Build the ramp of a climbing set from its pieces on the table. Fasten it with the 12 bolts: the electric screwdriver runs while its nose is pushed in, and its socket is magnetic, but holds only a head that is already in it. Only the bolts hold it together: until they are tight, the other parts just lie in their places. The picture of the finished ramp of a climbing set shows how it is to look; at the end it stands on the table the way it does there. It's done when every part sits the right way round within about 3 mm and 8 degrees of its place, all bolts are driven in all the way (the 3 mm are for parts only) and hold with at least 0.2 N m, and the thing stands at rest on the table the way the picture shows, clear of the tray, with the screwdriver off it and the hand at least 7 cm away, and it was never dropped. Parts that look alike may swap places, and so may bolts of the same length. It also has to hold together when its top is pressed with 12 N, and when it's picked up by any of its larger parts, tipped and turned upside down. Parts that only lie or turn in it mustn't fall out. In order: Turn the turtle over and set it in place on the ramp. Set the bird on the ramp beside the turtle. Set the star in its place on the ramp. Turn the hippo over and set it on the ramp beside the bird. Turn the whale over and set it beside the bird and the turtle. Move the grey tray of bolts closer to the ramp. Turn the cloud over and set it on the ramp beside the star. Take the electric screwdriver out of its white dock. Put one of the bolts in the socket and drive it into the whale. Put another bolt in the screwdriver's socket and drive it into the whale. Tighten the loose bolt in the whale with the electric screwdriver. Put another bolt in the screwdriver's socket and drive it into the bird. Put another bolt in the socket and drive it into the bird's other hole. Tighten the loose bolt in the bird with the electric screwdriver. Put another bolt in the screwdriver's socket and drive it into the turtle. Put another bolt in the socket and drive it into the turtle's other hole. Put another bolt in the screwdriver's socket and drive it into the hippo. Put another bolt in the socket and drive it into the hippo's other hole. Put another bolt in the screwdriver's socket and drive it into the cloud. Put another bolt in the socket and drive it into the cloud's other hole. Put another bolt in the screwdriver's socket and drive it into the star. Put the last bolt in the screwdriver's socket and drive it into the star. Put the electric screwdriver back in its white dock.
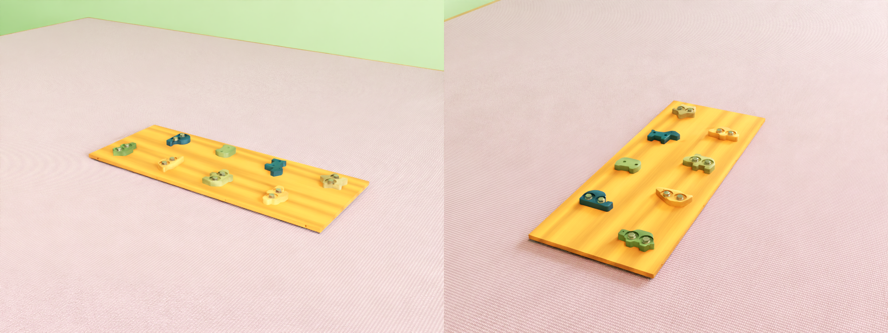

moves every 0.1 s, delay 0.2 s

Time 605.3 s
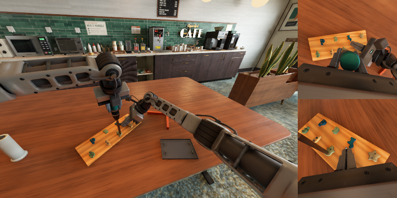C531 R463604356429569488482499598002e550567309 L462567343481592535586499550032e411520286 E490531

hold
hold
L499509502
hold
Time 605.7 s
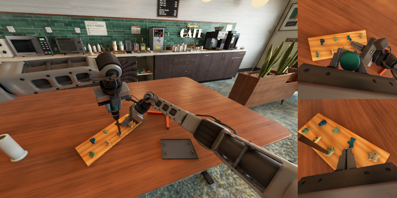C531 R463604356429569488482499598002e550567309 L462568343481592535586499550032e411520286 E490531

hold
hold
hold
hold
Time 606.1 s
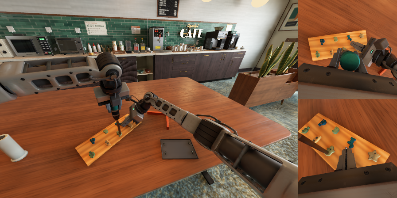C531 R463604356429569488482499598002e550567309 L462568343481592535586499551032e411520286 E490531

hold
hold
hold
L499508501
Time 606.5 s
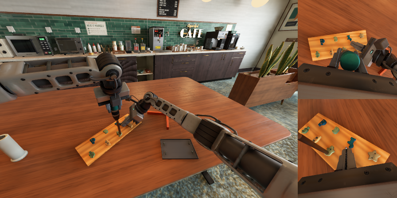C531 R463604356429569488482499598002e550567309 L462568343481592535586499551032e411520286 E490531

hold
hold
hold
hold
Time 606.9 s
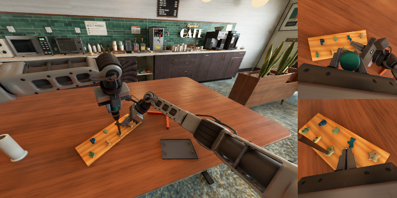C531 R463604356429569488482499598002e550567309 L462568343481592535586499550032e411520286 E490531

hold
hold
hold
hold
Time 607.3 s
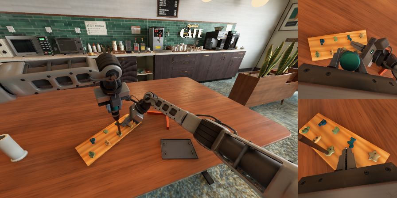C531 R463604356429569488482499598002e550567309 L462568343481592535586499550032e411520286 E490531

hold
hold
hold
hold
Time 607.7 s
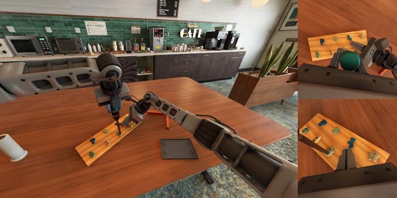C531 R463604356429569488482499598002e550567309 L462568343481592535586499550032e411520286 E490531

hold
hold
hold
Le499514502
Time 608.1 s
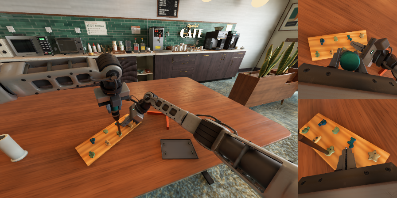C531 R463604356429569488482499598002e550567309 L462568343481592535586499551032e412520286 E490531

hold
hold
hold
hold
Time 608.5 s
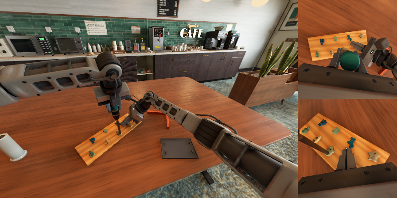C531 R463603356429569488482499598002e550567309 L462568343481592535586499551032e411523287 E490531

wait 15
L499503501
L499500501
L499497501
L499495501
R502511500 L499491501
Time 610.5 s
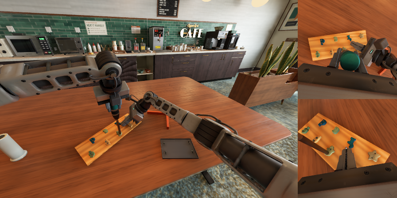C531 R463603356429569488482499598002e550567309 L462567343481592535586499551032e411522286 E490531

R503510500 L499488500
R503504500 L501486500
R503497500 L501479500
R502489499499499501500 L503470496500500501500
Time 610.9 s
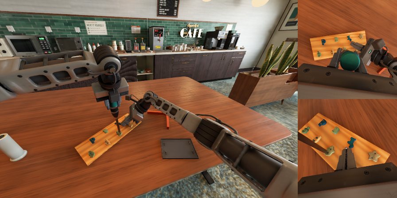C531 R464603356429569488482500598002e550567308 L462563343481592535586499550032e412521286 E490531

R500481497497496507500 L505462491
R502474491494491515500 L506460487501500501500e505475495
R505470483491487523500 L506464487e505470492
R512471473489485529500 L505474489e505474492
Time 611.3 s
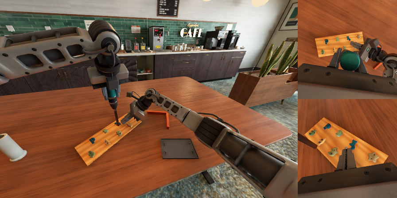C531 R464597355425564482478502598002e551566309 L463549340480592535586500550032e414514285 E490531

R516475467488484531500 L503484493500500501500
R511480467490487527500 L501492497
R503486470493491520500
R495493479496495511500
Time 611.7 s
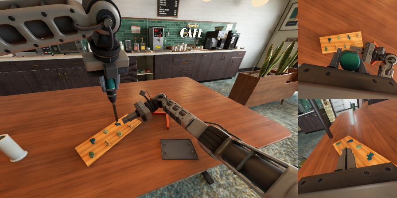C531 R469586343413523457456503590002e554573305 L465539336479591535586501550032e415505282 E490531

R491499488
R493501494499499501500
hold
hold
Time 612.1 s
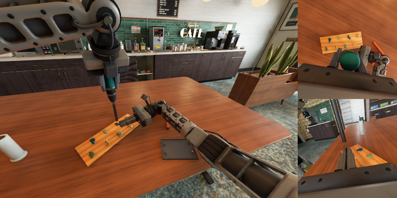C531 R467583335414509450450500587002e554579301 L465539336479591535586501550032e416505282 E490531

hold
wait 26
R498497499
R496494498
R496493498
